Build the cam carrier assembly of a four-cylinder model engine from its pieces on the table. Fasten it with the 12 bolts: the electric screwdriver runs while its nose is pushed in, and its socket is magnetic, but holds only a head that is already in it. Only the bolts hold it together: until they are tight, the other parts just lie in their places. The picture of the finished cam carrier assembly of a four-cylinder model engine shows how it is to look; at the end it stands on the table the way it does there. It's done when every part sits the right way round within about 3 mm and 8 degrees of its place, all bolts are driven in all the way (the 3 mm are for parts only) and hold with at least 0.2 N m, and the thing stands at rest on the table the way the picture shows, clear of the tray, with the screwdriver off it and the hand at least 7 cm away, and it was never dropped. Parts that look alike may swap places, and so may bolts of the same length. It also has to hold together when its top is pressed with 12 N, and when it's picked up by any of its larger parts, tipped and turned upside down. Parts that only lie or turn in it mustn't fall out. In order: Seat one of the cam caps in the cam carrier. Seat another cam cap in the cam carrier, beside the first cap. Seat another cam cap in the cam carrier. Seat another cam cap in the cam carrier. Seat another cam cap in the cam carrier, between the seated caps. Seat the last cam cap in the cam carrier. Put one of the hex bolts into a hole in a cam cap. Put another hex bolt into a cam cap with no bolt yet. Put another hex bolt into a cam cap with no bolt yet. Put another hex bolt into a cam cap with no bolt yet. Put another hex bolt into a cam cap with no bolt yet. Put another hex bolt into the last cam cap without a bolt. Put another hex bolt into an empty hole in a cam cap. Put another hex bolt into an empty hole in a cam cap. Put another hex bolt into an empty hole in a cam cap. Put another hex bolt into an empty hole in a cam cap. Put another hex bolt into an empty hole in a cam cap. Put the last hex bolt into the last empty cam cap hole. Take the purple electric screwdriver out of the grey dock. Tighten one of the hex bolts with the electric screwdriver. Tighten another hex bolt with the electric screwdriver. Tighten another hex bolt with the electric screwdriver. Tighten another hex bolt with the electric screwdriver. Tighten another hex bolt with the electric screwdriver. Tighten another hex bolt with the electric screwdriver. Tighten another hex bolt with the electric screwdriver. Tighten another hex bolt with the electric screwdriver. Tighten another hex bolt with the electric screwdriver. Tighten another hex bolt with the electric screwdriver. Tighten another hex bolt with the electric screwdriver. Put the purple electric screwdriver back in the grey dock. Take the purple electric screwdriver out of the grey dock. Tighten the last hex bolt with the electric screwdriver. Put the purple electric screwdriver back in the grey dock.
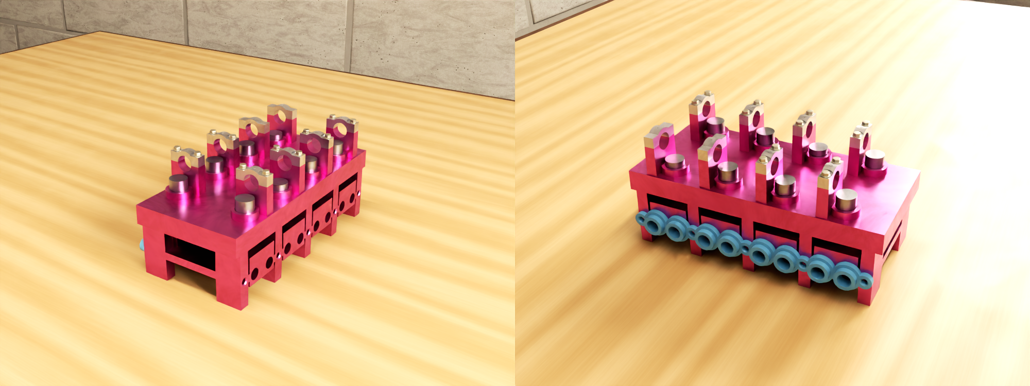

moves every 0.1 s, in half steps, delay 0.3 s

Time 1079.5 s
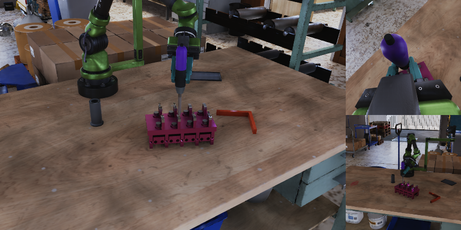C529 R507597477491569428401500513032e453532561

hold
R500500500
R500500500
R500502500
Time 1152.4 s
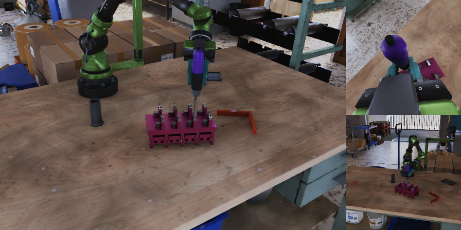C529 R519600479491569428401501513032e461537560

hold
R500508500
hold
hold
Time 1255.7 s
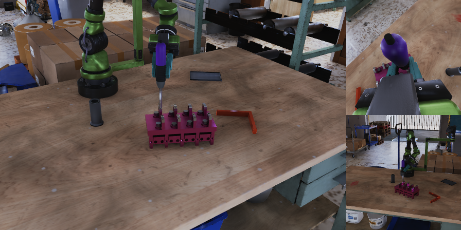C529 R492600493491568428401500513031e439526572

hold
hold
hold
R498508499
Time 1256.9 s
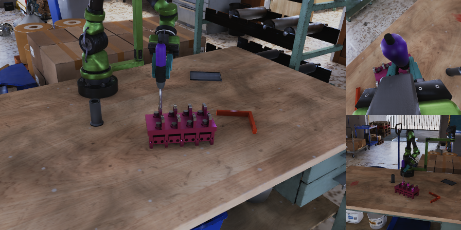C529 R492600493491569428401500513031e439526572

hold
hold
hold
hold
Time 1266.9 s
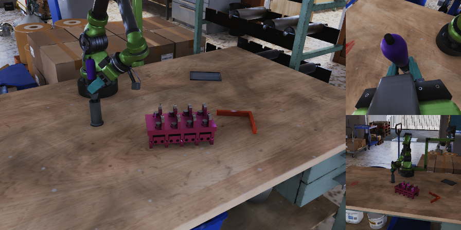C529 R433621512429568517523500597031e448532556

R500508500
R500508500
R501508498
R501506498
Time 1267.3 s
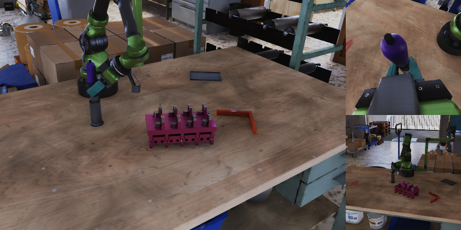C529 R433624512429568517523500597031e448533555

R500502500
R500500500
hold
hold
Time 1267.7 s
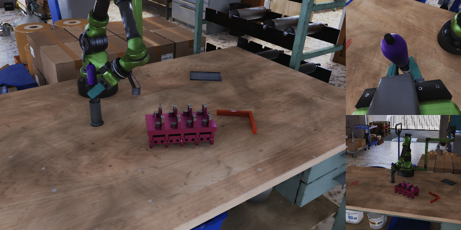C529 R433625512429568517523500597031e449533554

hold
hold
R500502500500500500525
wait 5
R503496500
R510490497
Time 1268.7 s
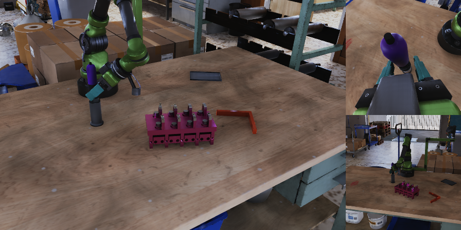C529 R433625512429568517523500597056e449533554

R516482495
R522474494
R531464493
R541454489
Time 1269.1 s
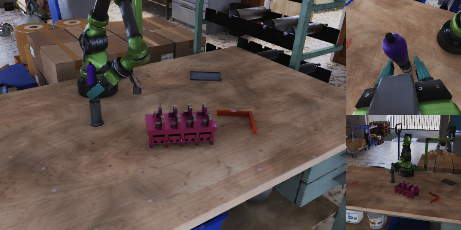C529 R435623512429568517523500597056e449533554

R547448489
R544452489
R536460490
R528470494
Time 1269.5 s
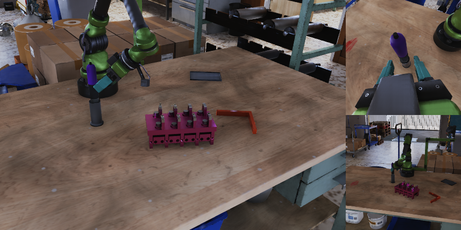C529 R444614510429569517523500597056e450533556

R516480495
R507492498
hold
R500500500
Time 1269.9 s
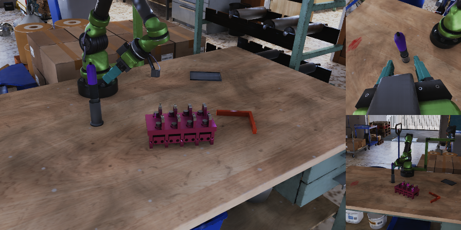C529 R450607508429569517523500597056e452533557

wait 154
R499502502
R493508502
R488516503
R478526506
R471536508
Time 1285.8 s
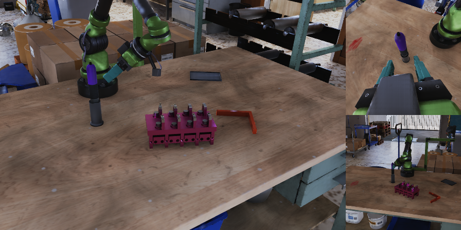C529 R450607508429568517523500597056e452533557

R465542509500500497500
R463544509
R468538508
R477528507
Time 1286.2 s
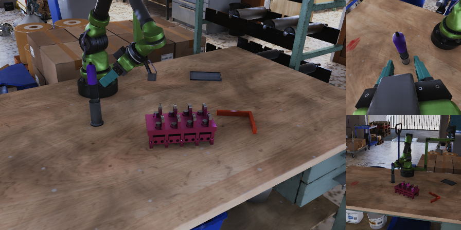C529 R445613509429568517523499597056e450533556

R484520505
R488514503498500499500
R494508501
hold
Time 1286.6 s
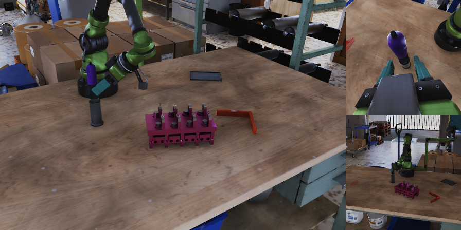C529 R438621511430569517523499597056e450533555

R500500500
hold
hold
hold
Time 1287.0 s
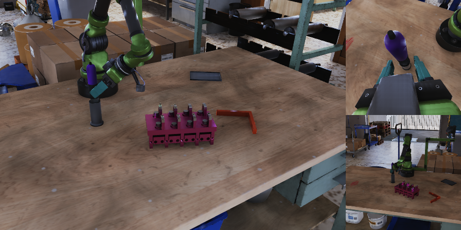C529 R437622511430570516523500597056e449533555

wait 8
R497502500
R492508501
R488512503
R488512503
R490510503
R493508502
R493506502
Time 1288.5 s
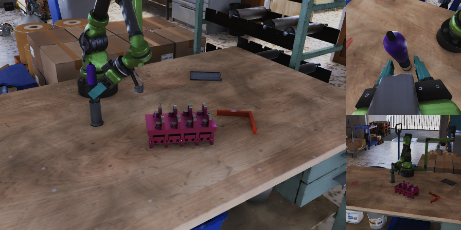C529 R435624512430570516523500597056e449533555

R494504501
R496504502
R496504502
hold
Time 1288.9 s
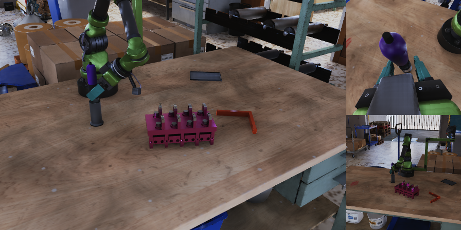C529 R434626512430570517523500597056e449533554

R497502500
hold
hold
R500500500500500500460
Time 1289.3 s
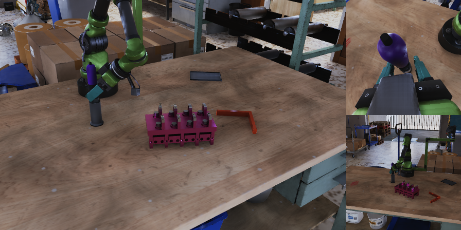C529 R433626512430570516523500597056e449533554

R500500500500500500460
R500500500500500500460
R500500500500500500460
R500500500500500500462
hold
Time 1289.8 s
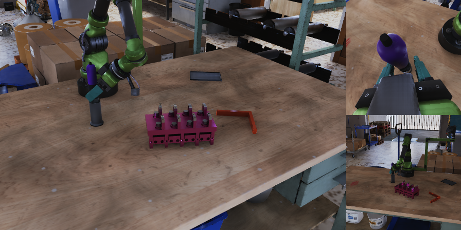C529 R433627512430570517523500597046e449533554

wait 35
R500494500
R500482500
R500464500
R501448498
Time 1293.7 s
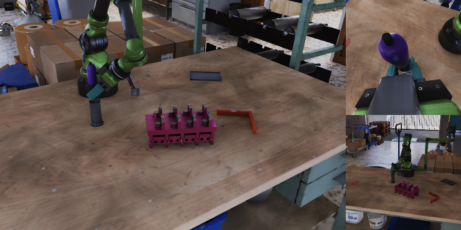C529 R433627512430570516523500597034e449533554

R503436500
R500424500
R500422500
R500434500
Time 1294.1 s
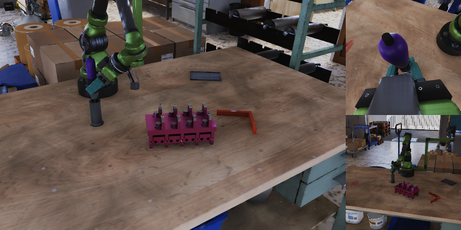C529 R433618512430570516523500597034e445530559

R501450498502498501500
R507464498500496500500
R514472495501488498500
R520476490501478496500
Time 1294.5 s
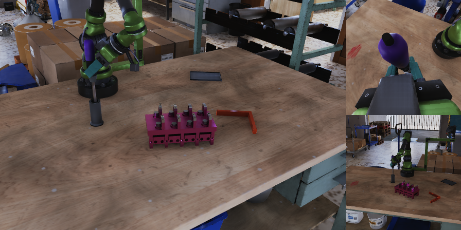C529 R433603512430570516523500597034e440527564

R530480488502470494500
R541482484502460494500
R553482478502452494500
R563484478501450493500
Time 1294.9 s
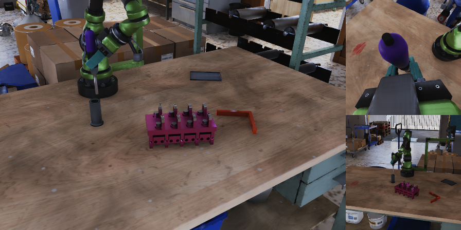C529 R436597511431572508511499599034e437526567

R568486477501448493500
R571488477501448496500
R574490477500448497500
R578492478498448499500
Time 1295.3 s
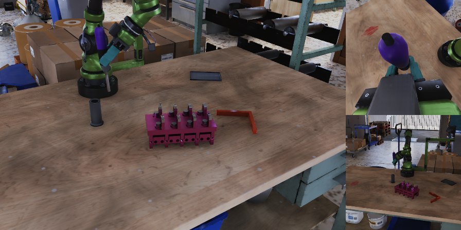C529 R448594507436575485475498597034e436525571

R579496480497446500500
R579498483496446499500
R579500486494448501500
R575504488493450502500
